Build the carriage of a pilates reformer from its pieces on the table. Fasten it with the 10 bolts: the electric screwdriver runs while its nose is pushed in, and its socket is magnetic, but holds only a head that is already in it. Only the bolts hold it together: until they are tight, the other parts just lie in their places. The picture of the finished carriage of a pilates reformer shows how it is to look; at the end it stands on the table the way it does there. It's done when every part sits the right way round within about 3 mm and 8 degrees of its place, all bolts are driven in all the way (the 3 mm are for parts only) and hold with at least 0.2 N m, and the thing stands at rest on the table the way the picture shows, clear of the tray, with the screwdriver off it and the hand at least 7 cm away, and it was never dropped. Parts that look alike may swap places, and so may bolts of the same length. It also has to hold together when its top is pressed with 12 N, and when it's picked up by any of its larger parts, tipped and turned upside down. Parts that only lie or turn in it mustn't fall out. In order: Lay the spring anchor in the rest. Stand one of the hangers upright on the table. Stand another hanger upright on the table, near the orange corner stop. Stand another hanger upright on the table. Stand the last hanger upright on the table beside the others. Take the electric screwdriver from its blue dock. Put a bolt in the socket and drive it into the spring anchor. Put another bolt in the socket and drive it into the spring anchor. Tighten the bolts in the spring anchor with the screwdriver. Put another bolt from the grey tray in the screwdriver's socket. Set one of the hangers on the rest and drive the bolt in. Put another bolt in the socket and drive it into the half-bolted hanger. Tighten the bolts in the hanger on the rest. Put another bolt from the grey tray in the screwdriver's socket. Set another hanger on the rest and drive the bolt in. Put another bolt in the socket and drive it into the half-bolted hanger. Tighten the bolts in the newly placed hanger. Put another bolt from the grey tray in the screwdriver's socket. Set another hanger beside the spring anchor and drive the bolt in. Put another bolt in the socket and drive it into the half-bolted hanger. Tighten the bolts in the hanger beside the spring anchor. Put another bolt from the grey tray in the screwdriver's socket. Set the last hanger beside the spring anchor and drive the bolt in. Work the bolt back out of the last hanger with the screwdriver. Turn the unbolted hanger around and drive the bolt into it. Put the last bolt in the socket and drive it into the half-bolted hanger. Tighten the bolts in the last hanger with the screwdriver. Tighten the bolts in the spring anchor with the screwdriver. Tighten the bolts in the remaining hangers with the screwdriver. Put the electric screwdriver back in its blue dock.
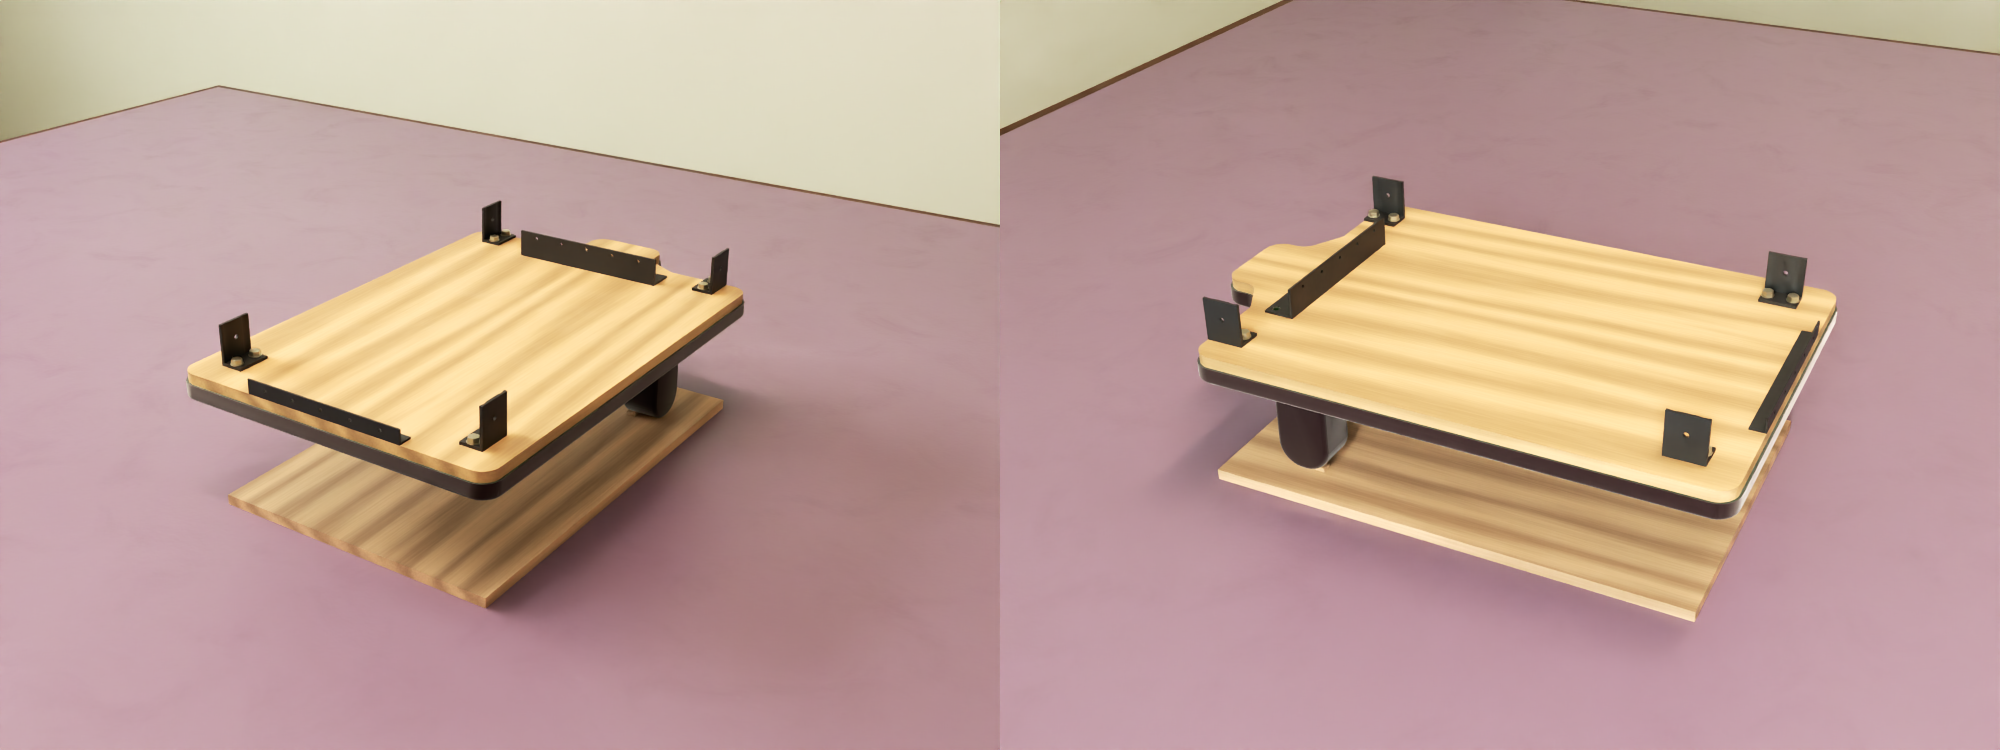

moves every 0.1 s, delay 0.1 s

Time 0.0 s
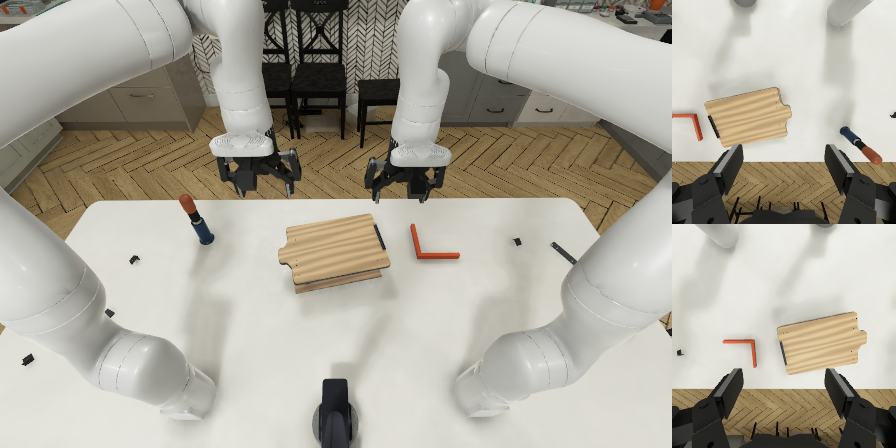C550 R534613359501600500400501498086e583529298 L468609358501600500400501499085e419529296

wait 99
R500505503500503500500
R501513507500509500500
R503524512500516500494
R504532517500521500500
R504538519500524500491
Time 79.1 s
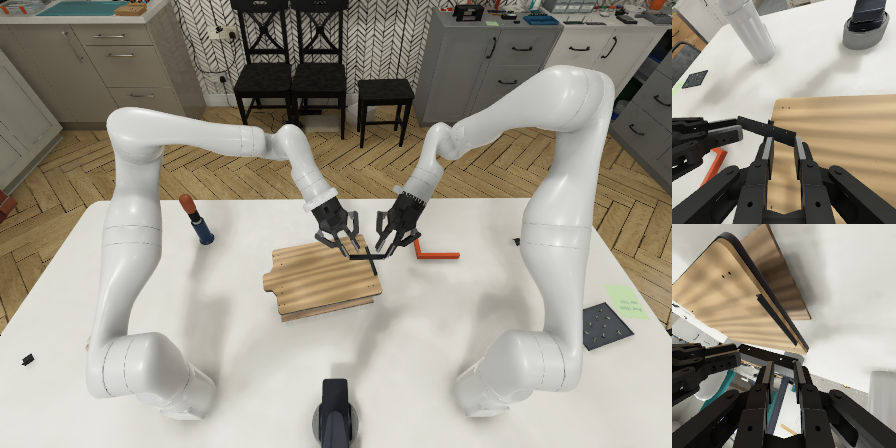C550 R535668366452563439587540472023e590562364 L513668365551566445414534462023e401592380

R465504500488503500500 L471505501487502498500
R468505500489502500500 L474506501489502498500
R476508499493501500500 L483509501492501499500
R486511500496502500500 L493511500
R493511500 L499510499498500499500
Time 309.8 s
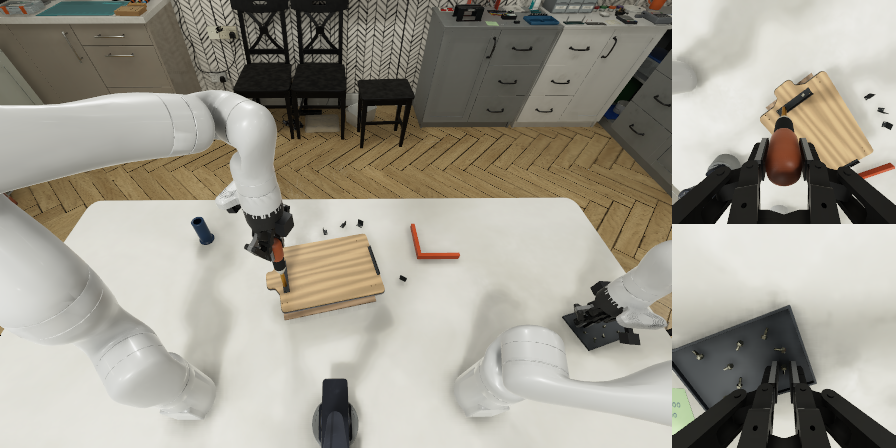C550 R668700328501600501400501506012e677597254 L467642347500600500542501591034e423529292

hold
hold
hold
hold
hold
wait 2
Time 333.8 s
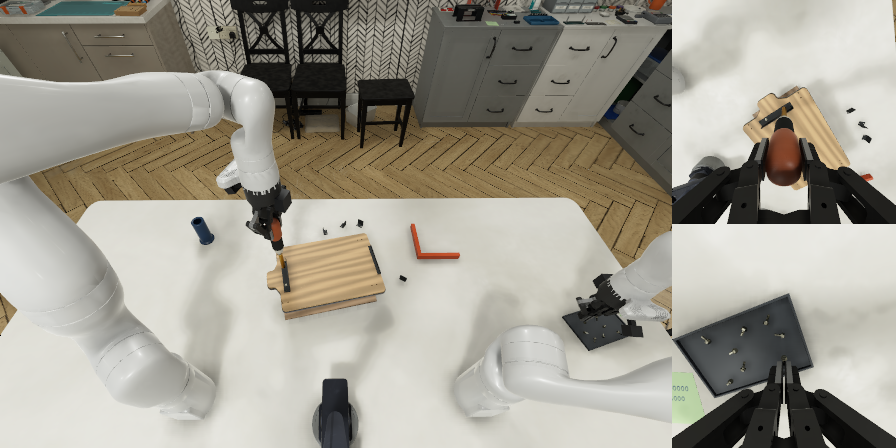C550 R668696331501600501400501506002e677594256 L464641361500600499536501593034e428530299

hold
hold
hold
hold
hold
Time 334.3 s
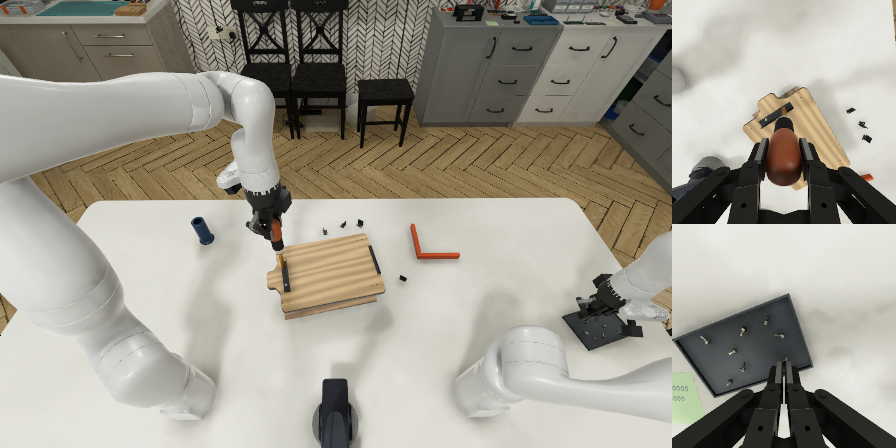C550 R668696331501600501400501506002e677595256 L464641361500600499536501593034e428530299

hold
hold
hold
hold
hold
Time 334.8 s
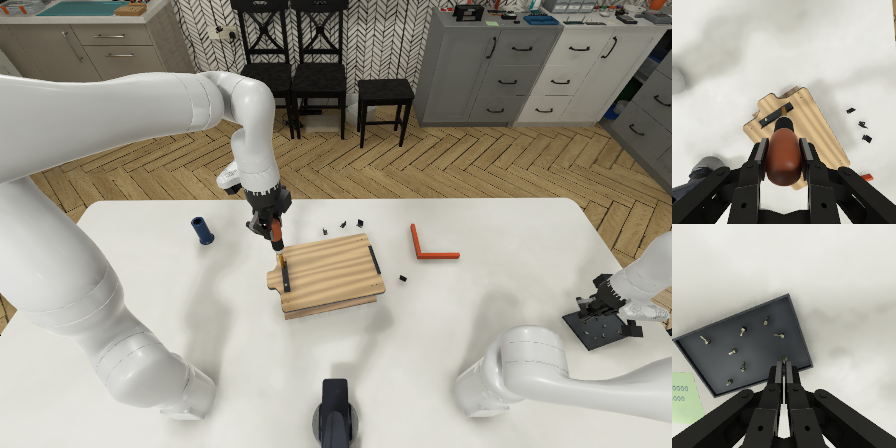C550 R668696331501600501400501506002e677595256 L464641361500600499536501593034e428530299

hold
hold
hold
hold
hold
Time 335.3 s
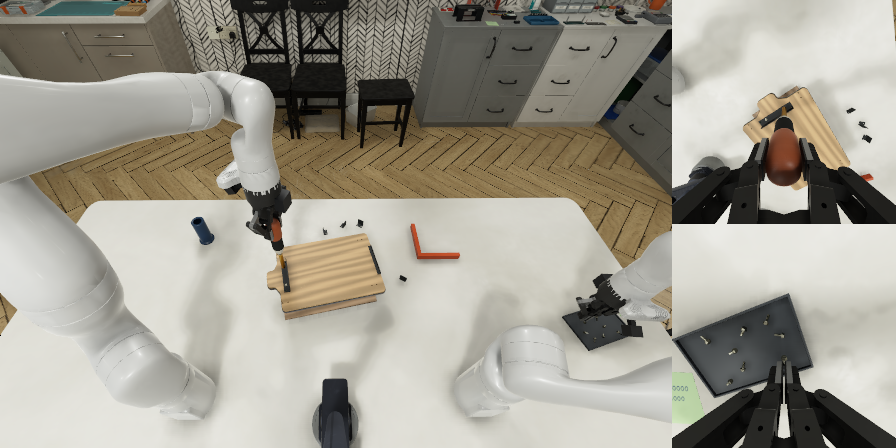C550 R668696331501600501400501506002e677594256 L464641361500600499536501593034e428530299

hold
hold
hold
hold
hold
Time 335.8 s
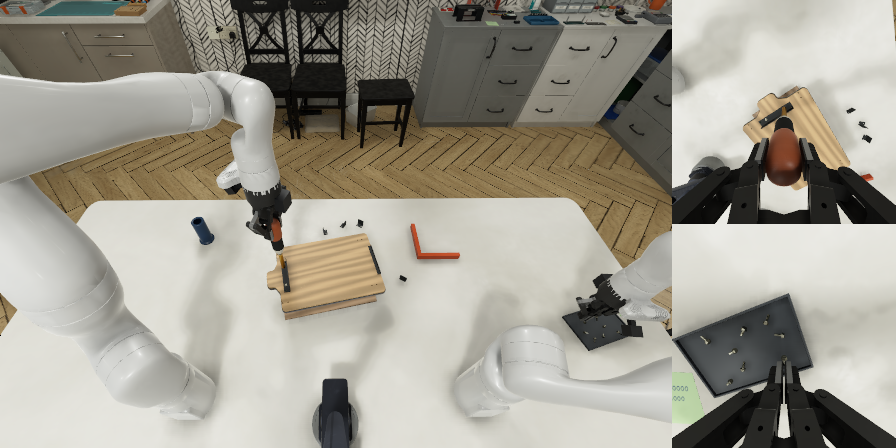C550 R668696331501600501400501506002e677594256 L464641361500600499536501593034e428530299

hold
hold
hold
hold
hold
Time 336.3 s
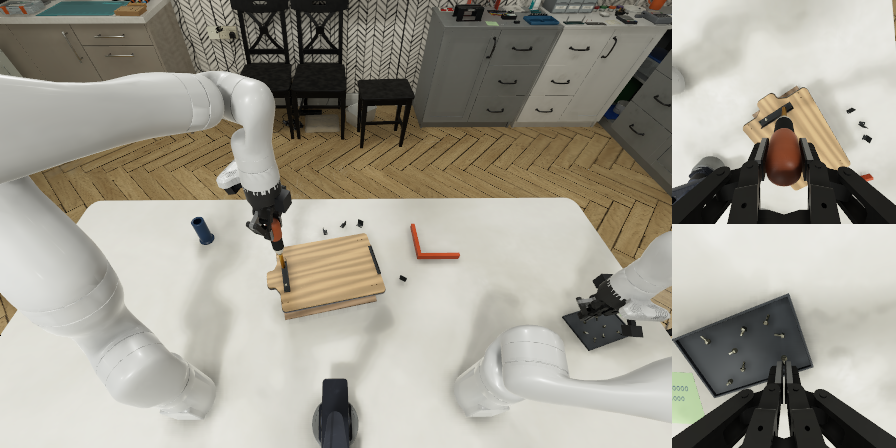C550 R668696331501600501400501506002e677594256 L464641361500600499536501593034e428530299

L500502500
L500507500
L500510500
L501508500
L501507500
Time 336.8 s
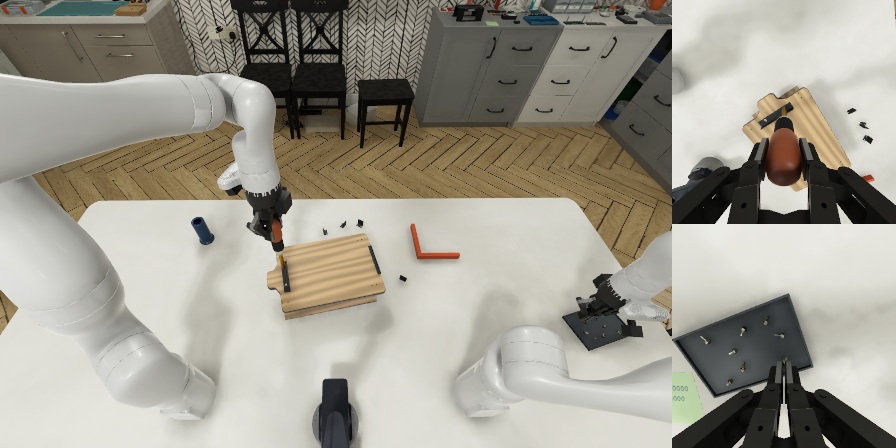C550 R668696331501600501400501506002e677594256 L464642361499600499536501593034e429530300

L500507500
L499508500
hold
L499508499
hold
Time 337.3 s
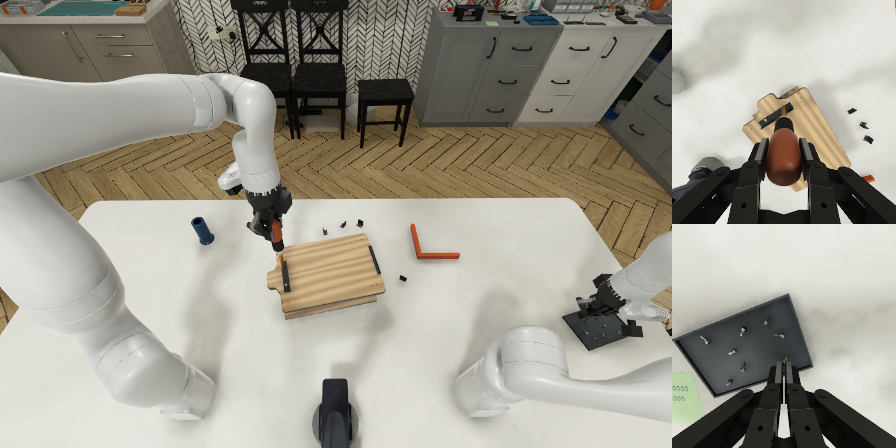C550 R668696331501600501400501506002e677594256 L464642361500600499536501593034e429530300

L500506499
L500501500
L500498500
L500498500
L500499500
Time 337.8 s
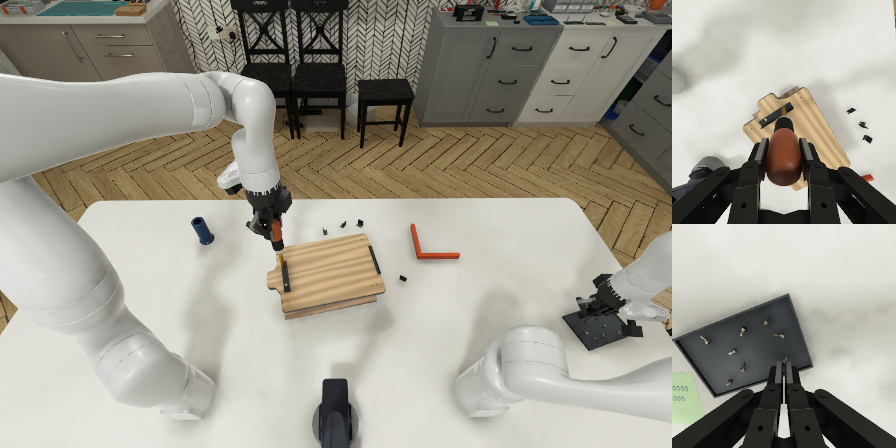C550 R668696331501600501400501506002e677594256 L464641361500600499536501593034e429530300

hold
hold
hold
hold
hold
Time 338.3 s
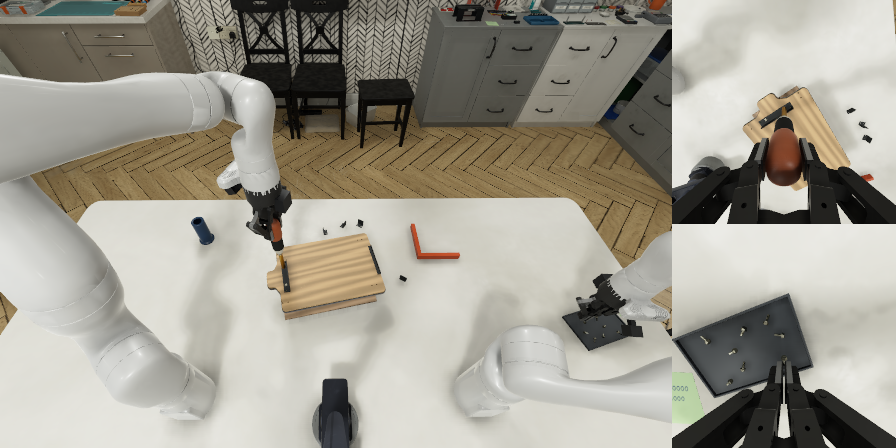C550 R668696331501600501400501506002e677594256 L464641361500600499536501593034e428530300

hold
hold
hold
hold
hold
